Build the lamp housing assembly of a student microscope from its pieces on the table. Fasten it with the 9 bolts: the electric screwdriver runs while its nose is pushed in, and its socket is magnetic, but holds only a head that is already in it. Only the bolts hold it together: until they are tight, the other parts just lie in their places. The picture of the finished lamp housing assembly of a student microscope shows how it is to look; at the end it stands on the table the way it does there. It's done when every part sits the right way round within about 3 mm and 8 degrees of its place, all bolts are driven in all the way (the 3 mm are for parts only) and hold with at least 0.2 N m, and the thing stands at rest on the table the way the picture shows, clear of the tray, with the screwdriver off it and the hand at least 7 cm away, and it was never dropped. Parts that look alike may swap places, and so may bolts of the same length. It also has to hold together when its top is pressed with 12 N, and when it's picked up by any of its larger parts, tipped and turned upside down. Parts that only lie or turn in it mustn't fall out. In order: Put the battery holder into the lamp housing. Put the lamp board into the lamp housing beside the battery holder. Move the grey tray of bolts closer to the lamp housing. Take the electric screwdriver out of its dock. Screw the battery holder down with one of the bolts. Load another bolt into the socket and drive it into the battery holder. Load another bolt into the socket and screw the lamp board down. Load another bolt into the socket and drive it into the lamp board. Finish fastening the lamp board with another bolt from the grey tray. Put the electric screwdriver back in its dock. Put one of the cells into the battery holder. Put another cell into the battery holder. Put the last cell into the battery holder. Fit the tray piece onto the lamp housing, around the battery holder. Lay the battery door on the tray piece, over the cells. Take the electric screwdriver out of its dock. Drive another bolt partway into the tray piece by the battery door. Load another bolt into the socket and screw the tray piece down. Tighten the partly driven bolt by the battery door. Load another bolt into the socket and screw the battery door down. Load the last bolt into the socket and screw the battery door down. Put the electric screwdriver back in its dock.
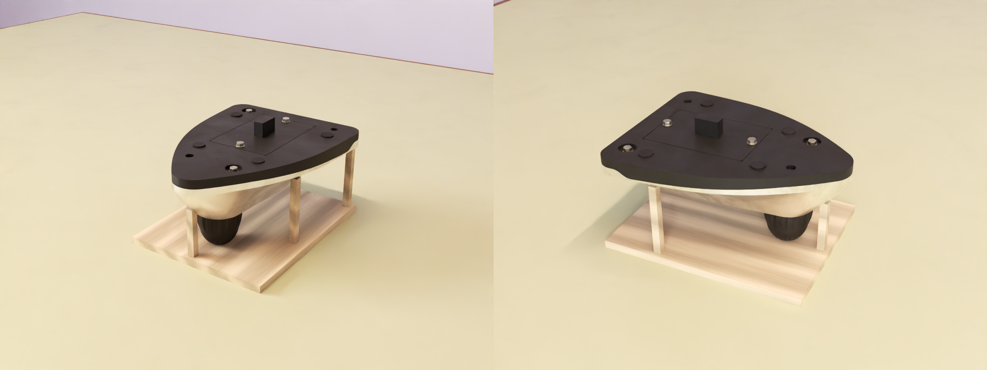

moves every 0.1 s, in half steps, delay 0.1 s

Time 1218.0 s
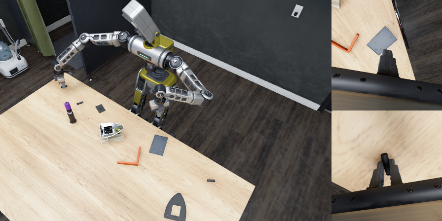C550 R311864607500600499538499408014e365775643 L500804494499600500594500534000e568773505

R500498500 L492502504502498502507
R500496500 L480504509506496506506
R500490500 L459508518512492511500
R500482500 L435512531519488517513
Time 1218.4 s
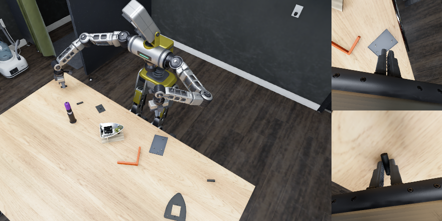C550 R311863607500600499538499408014e364775643 L497805495496600503593502536008e567774504

R504478498 L416514540525484521500
R512474492498498498500 L404516546529482525508
R527470481498496494500 L398516548533482525500
R545470468496494492500 L394514548535480525509
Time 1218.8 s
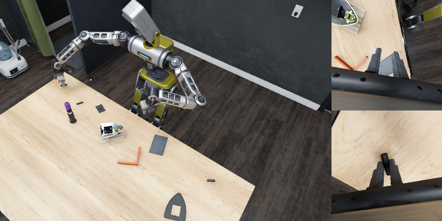C550 R313858606501600499539498408014e365773646 L478808504478595521587509548025e558780501

R560470455494492490500 L394514548535480525500
R572468447493490486500 L396514548535482523504
R578466441493490486500e500484506 L396512546537484522500
R580466439491490486500 L396512544537484522509
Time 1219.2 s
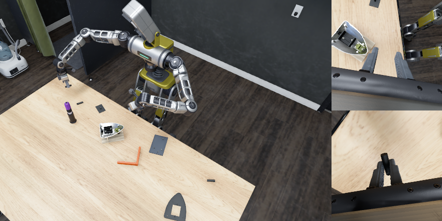C550 R325851597508600495544492410014e365770650 L457811514461583539579509561038e546790500

R582468439491490486500 L398514544539484520500
R582468439491490486500 L398512546539486520508
R582468439489488486500 L398512546541488518500
R582470441489490484500 L400510544541488518504
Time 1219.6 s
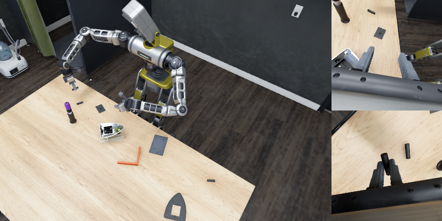C550 R345843582519598489550481416014e365768650 L432814525443558557570499571055e533802504

R580468441489490486500e495494480 L406510540539490516500
R580468441489490486500 L413508536535492515505e441536536
R580468441489490486500e493498474 L433508527526492511500
R580468443489490486500 L457508516516494507500
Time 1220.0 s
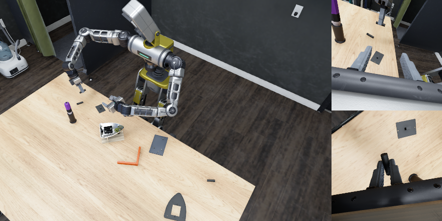C550 R363836569530594484554469422014e364768646 L412816533433534566566486574064e518811512

R582462439490490488500 L478500507508498506500
R582466439490490488500 L494502504
R579468437487490487500
R580468439487490487500e496498456
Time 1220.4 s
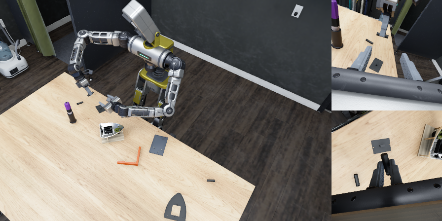C550 R381828556540589479556458429014e363768639 L407816535431528567565483574064e514814515

R574468445490492488500
R564472451490494490500
R551480464492494492500
R533486477
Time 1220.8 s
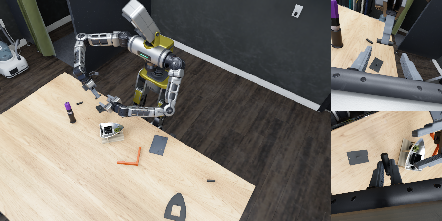C550 R397822544549584475557448436014e362768630 L407816535431528567565483574064e514814515

R517492487498498498500
R506496494498500498500
hold
hold
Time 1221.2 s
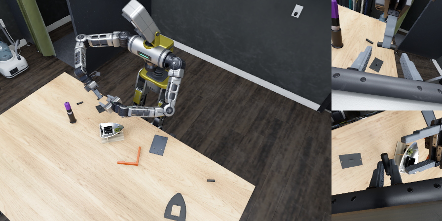C550 R400820542550583474557446438014e363768627 L407816535431528567565483574064e514814515

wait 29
L498500500
L494502504
L488504510502500500497
L483508517
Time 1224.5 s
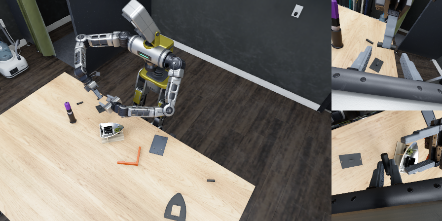C550 R400820542550582474556446438014e363768627 L407816535431528567565483574064e514814515

L477512521
L479510521500498500497
L483506517
L489504512
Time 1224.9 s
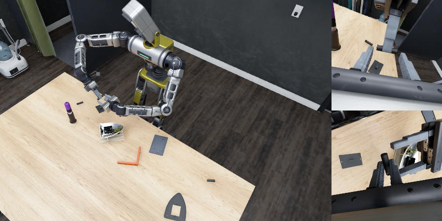C550 R400820542550582474556446438014e363768627 L403818539431527567565483574058e510815517

L494504506
L498502502
hold
hold
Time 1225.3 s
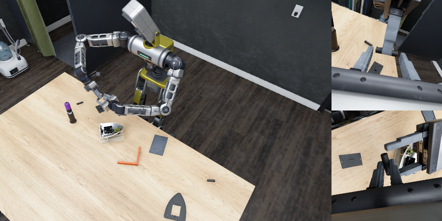C550 R400820542550582474556446438014e363768627 L401819541431527567565483574058e509815518

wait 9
L498500500
L496500502
hold
L498500502
L498500500502500500497
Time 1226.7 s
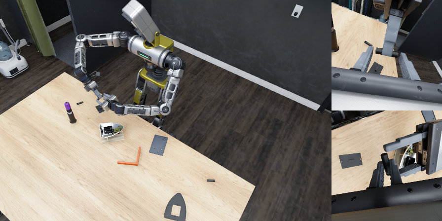C550 R400820542550582474556446438014e363768627 L400819541431527567565483574058e508815518

hold
L500500500500500500497
hold
L500500500500500500497
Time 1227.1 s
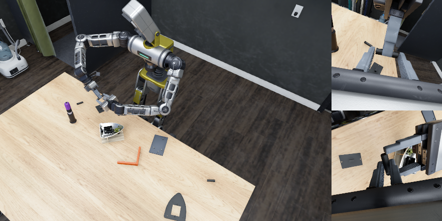C550 R400820542550582474556446438014e363768627 L400819542431527567565482574052e508815518

hold
L500500500500500500497
hold
L500500500500500500497
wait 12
R500500500500500500509
hold
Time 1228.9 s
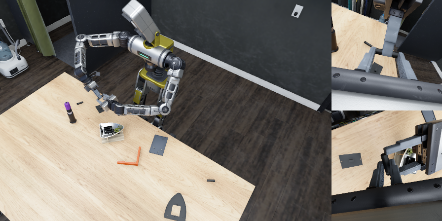C550 R400820542550582474556446438014e363768627 L400819542431527567565482574048e508815518

hold
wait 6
R498498502
R496494502500500500505
R490484504
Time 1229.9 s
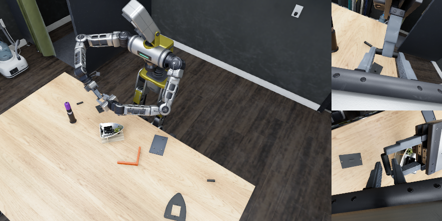C550 R400820542550582474556446438023e363768627 L400819542431527567565482574048e508815518

R484474509500500500508
R477462513
R473456513500500500504
R475458513
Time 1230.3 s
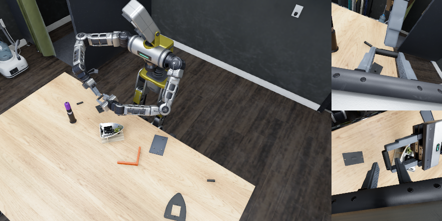C550 R397815544550582474556446438036e362766630 L400819542431527567565482574048e508815518

R478464511500500500504e499482512
R484474509
R490484504
R496492502
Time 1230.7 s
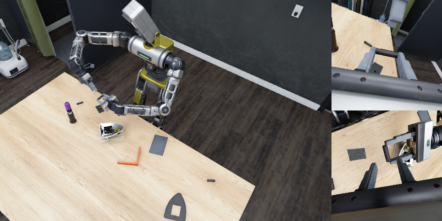C550 R392807546550583474557446438044e362763632 L400819542431527567565482574048e508816518

hold
hold
hold
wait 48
L502502496496502500500
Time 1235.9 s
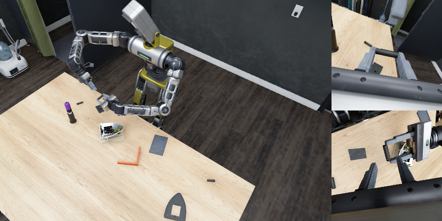C550 R391806546550582474557446438044e362763633 L400819542431527567565482574048e508816518

L503506488490502498500
L507514476480504493500
L512522461468506489500
L518530447455510486500
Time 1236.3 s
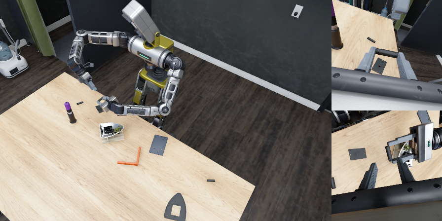C550 R391806546550582474557446438044e362763633 L401821538434537565566488574048e508813516

L521534435447516482500
L523534429443520478500
L525534425443520478500
L527534425445522476500
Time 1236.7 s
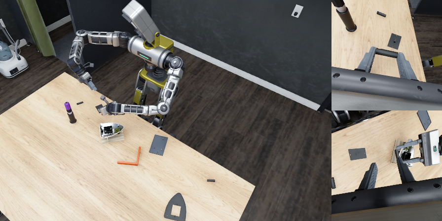C550 R391806546550582474557446438044e362763633 L406829523449569551575507566048e505803508

L527534425447526474500
L525532425449528472500
L525532427451528470500e458446498
L525528429455528468500
